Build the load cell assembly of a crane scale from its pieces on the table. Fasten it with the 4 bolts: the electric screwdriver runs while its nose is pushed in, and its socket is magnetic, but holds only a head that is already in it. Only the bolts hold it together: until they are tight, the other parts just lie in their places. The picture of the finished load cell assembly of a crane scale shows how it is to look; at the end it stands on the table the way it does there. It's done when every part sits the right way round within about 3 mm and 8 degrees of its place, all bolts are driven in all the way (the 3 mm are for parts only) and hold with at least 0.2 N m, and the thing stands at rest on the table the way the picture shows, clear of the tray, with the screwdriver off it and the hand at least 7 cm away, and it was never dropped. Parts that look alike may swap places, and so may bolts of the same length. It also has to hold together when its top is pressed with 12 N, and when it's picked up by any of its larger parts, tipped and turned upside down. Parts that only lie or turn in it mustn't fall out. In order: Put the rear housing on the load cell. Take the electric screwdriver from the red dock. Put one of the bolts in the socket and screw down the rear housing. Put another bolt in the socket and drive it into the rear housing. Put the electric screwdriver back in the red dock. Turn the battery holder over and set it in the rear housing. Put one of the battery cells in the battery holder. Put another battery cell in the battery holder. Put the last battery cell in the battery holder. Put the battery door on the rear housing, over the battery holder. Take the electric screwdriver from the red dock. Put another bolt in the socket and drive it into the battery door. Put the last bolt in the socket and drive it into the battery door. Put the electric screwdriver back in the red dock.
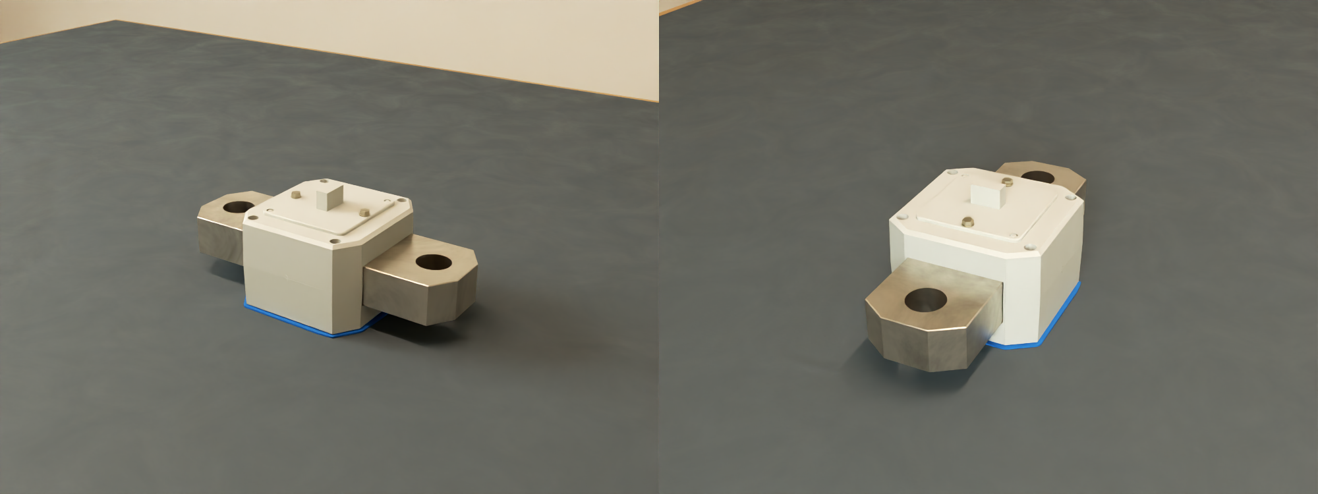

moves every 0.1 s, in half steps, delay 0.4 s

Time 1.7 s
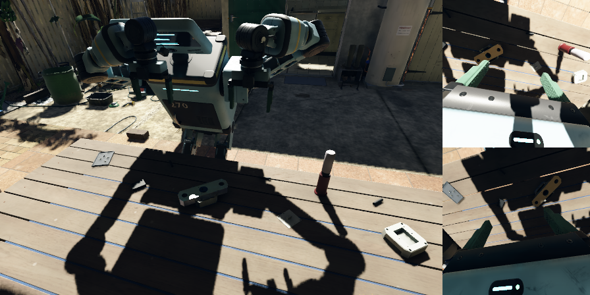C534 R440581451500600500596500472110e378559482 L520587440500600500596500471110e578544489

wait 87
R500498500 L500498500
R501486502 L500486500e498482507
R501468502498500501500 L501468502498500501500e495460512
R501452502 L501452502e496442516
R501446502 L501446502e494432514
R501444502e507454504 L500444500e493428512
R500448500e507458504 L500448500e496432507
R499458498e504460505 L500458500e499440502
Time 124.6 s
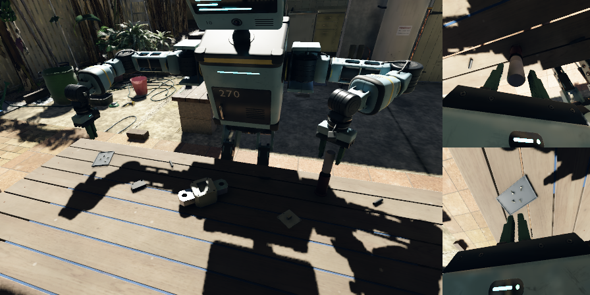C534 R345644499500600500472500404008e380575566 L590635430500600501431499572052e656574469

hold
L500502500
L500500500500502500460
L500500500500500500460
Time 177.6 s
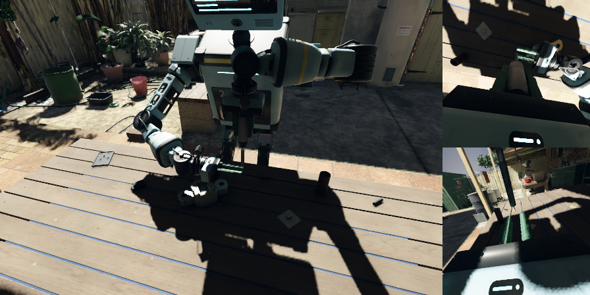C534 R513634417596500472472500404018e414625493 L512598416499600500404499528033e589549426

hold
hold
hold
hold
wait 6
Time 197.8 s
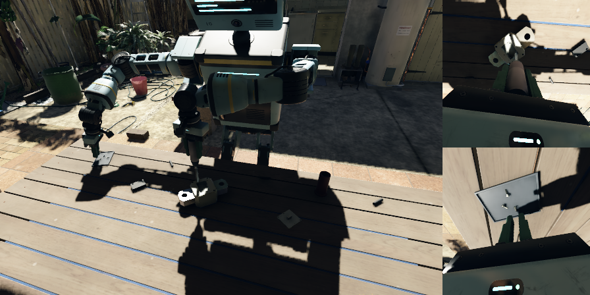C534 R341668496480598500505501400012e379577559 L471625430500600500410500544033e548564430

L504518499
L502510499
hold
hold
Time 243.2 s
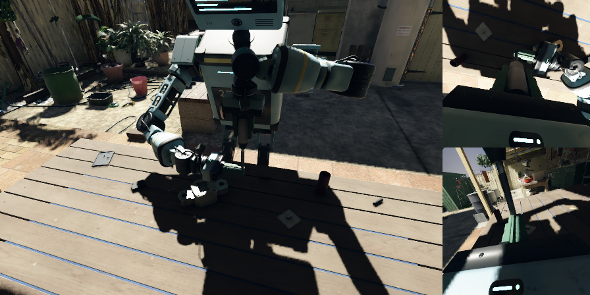C534 R514632415596500472472500404003e417627494 L512599416499600500404499529033e588559424

R499496502
R500494500
R500492500
R500488500e494490493
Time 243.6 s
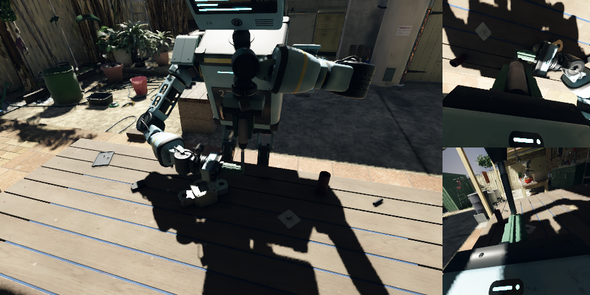C534 R513632416596500472472500404003e416628494 L512599416499600500404499529033e588559424

R500488500
R500488500
hold
R500496500
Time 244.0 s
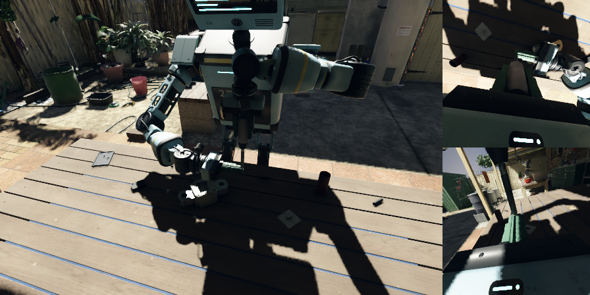C534 R513631416596500472472500404003e416627494 L512599416499600500404499529033e588559424

R500504500
R500504500
hold
hold
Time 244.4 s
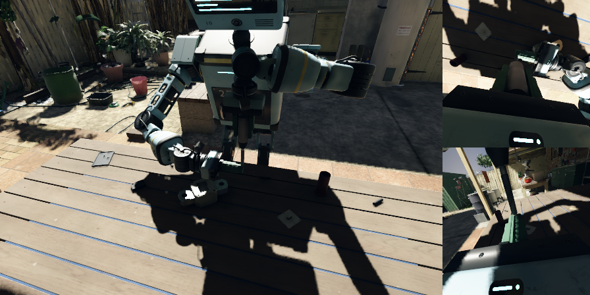C534 R513630416596500472472500404003e414626494 L512598416499600500404499529033e588559424

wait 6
R500498500
hold
hold
hold
hold
hold
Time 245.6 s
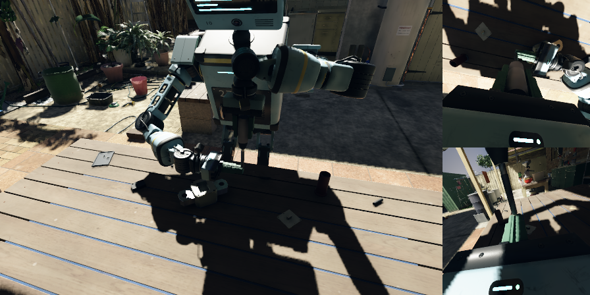C534 R513631416596500472472500404003e415626494 L512599416499600500404499529033e588559424

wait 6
R500502500
R500510500
R501514496
R502514491498500501500
R502510491
R501506496500500500500
hold
hold
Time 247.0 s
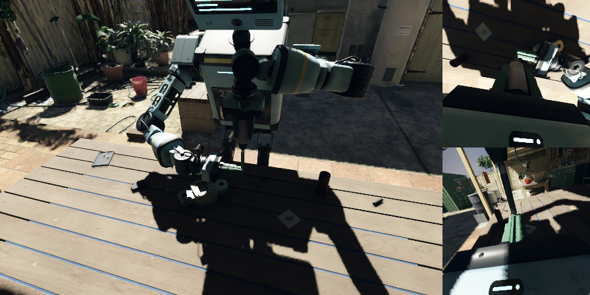C534 R513633416596499472472500404003e416628494 L513599416499600500404499529033e588559424

hold
hold
hold
hold
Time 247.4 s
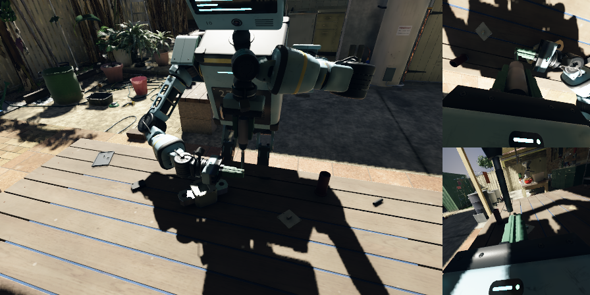C534 R514634414596499472472499404003e418628494 L513599416499600500404499529033e588559424

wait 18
R501498502
R503494503
R503492503
R501490502
R498490501
R498490499
R500490500
R500492500
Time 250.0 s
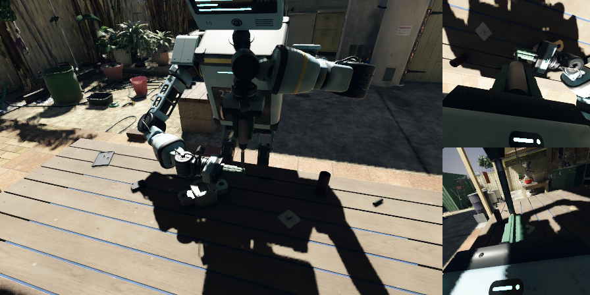C534 R514633415596499472472499404003e417628494 L513599416499600500404499529033e588559424

R501496502
R499498502
R497500505
R495498506
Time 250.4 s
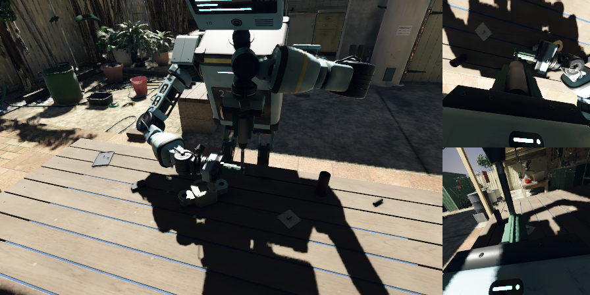C534 R514632415596500472472499404003e416627493 L512599416499600500404499529033e588559424

R497498505
R499496502
R500496500
R499492498
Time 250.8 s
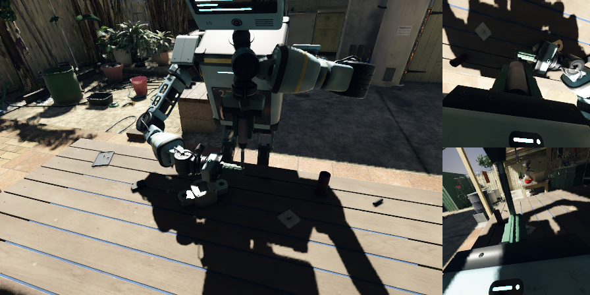C534 R514632415596500472472499404003e416627494 L512599416499600500404499529033e588559424

R499488498
R500488500
R501488502
hold
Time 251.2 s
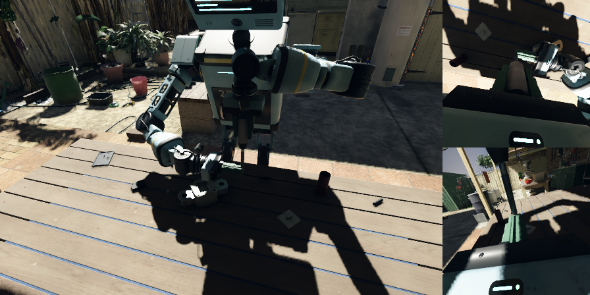C534 R513632416596500472472499404003e416627494 L512599416499600500404499529033e588559424

R500498500
R499504498
R499504498
R500502500
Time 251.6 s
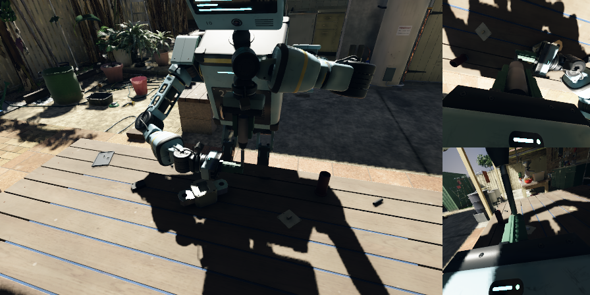C534 R513630416596500472472500404003e415626494 L512598416499600500404499529033e588559424

hold
hold
hold
hold
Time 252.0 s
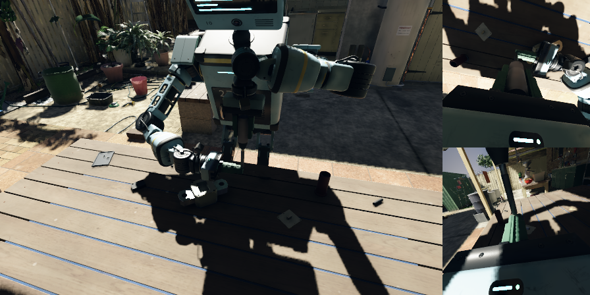C534 R513631416596500472472499404003e415627494 L512598416499600500404499529033e588559424

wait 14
R500498500
R500504500
R501510498
R500514494
R502510491
R502506493
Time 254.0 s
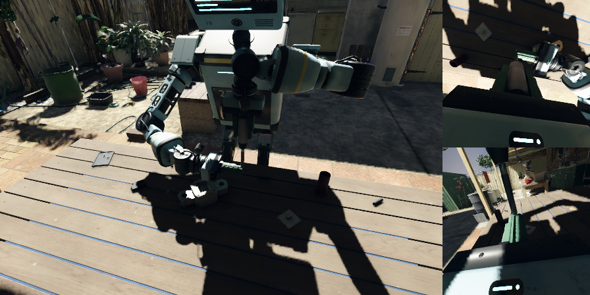C534 R513632416596499472472499404003e416627494 L512599416499600500404499529033e588559424

hold
hold
hold
hold
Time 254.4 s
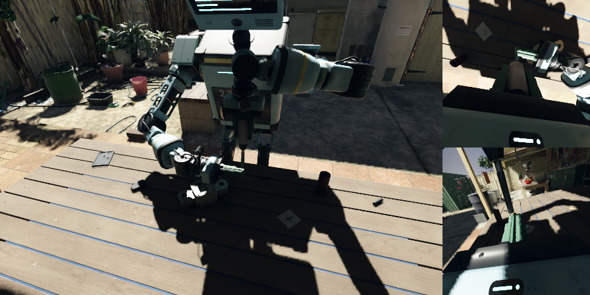C534 R514634414596499472472499404003e417628494 L513599416499600500404499529033e588559424

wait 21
R501500502
R502498506
R502496506
R501494502
R500490500
R500490500
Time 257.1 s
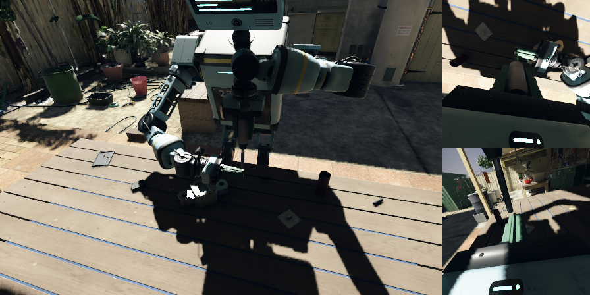C534 R514634415596499472472499404003e418628494 L513599416499600500404499529033e588559424

R500492500
hold
R498496501
R497498503
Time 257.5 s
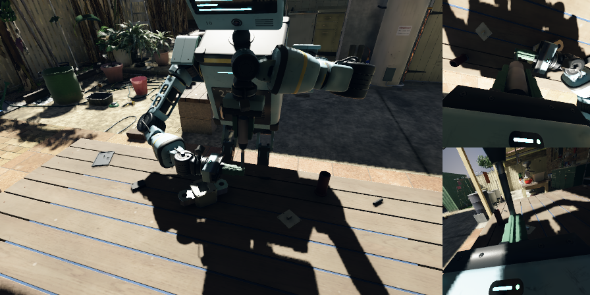C534 R514632415596499472472499404003e417628494 L513599416499600500404499529033e588559424

R497500505
R497498505
R497498505
R499496502
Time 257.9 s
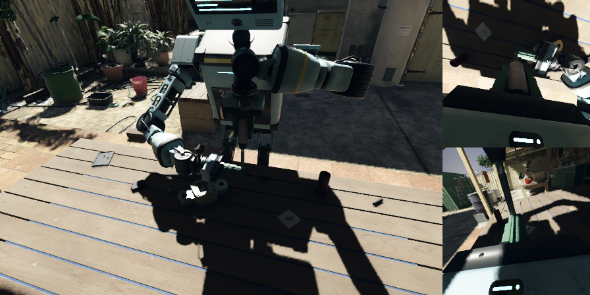C534 R514632415596500472472499404003e416627494 L512599416499600500404499529033e588559424

R500494500
R499492498
R499488498
R500486500
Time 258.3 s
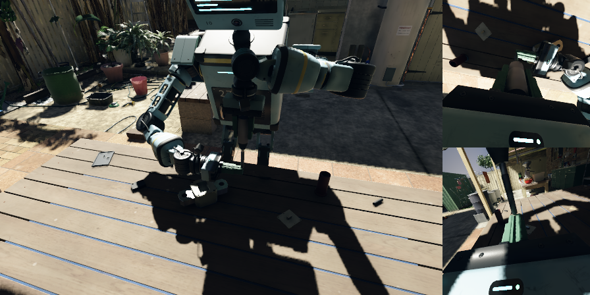C534 R513632416596499472472499404003e416627495 L512599416499600500404499529033e588559424

hold
R500492500
R500498500
R500506500
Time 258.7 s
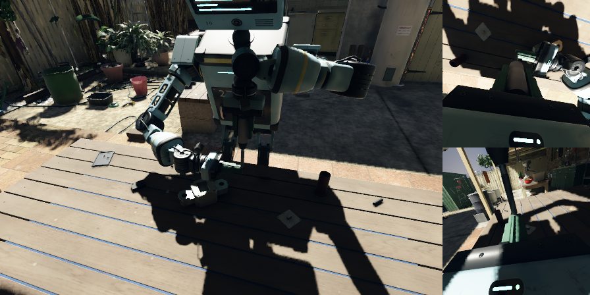C534 R513631416596500472472499404003e415627494 L512598416499600500404499529033e588559424

R502508499
hold
hold
hold
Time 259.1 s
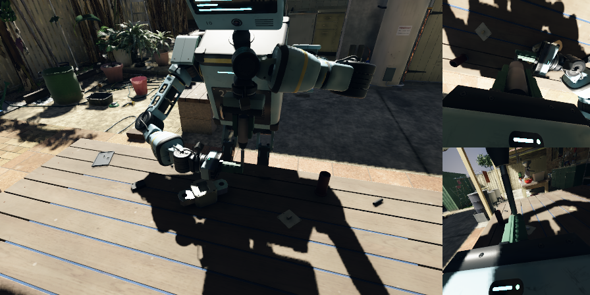C534 R513631416596500472472499404003e415626494 L512598416499600500404499529033e588559424

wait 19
R500500500
R498506501
R499512498
R500514492502500499500
R502510491
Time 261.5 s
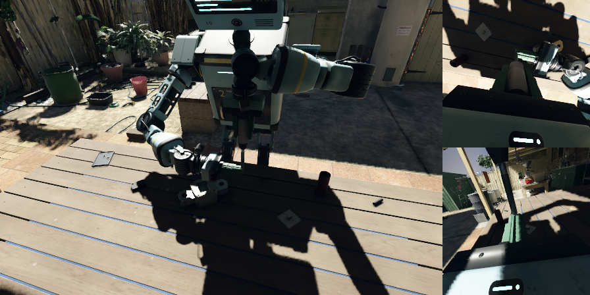C534 R513632416596500472472499404003e416627494 L513599416499600500404499529033e588559424

R501506496
hold
hold
hold
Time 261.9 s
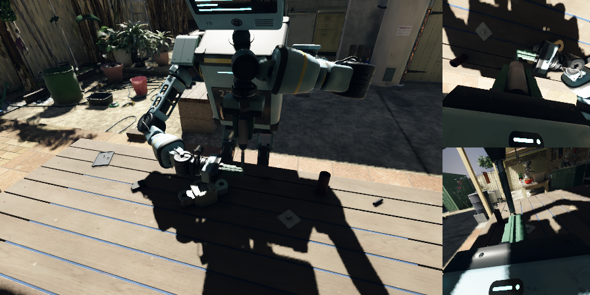C534 R513634415596499472472500404003e417628494 L513599416499600500404499529033e588559424

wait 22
R501498502
R503494503
R503492503
R502490501
R500490500
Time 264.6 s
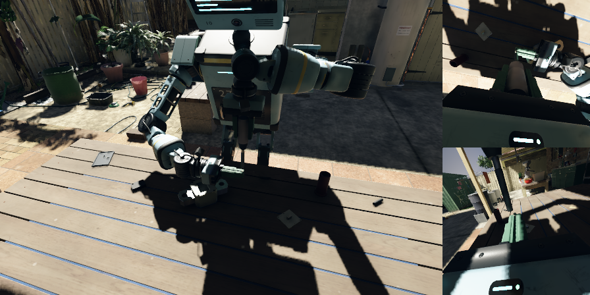C534 R513634415596499472472500404003e418629494 L513599416499600500404499529033e588559424

R498490501
hold
hold
R501496502
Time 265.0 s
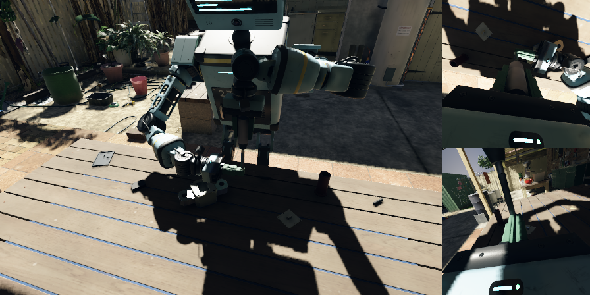C534 R514633415596499472472500404003e417628494 L513599416499600500404499529033e588559424

R499498502
R497500505
R497500505
R497498505
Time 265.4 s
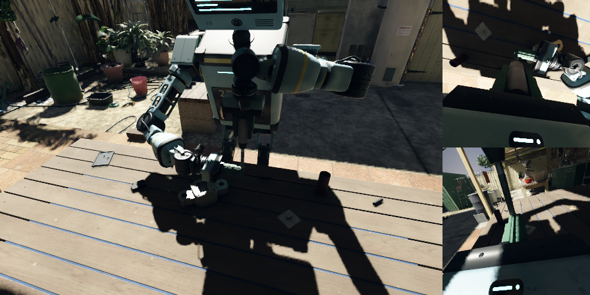C534 R514632415596500472472500404003e417627494 L512599416499600500404499529033e588559424

R499496502
R500496500
R499492498
R499488498
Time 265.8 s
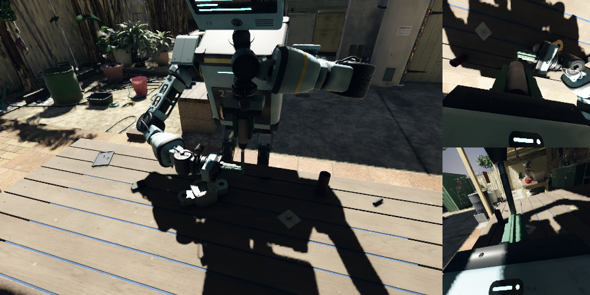C534 R513632416596500472472500404003e416628494 L513599416499600500404499529033e588559424

R500486500
R502488499
hold
R500498500
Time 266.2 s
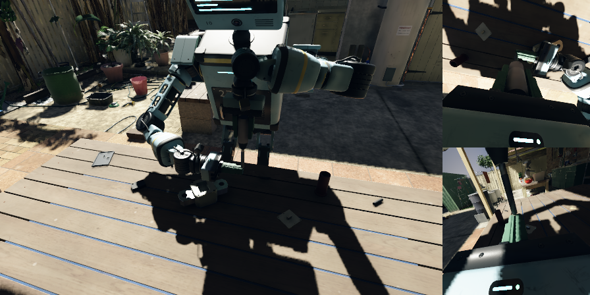C534 R513631416596500472472500404003e416627494 L512599416499600500404499529033e588559424

R500506500
R500506500
hold
R500500500
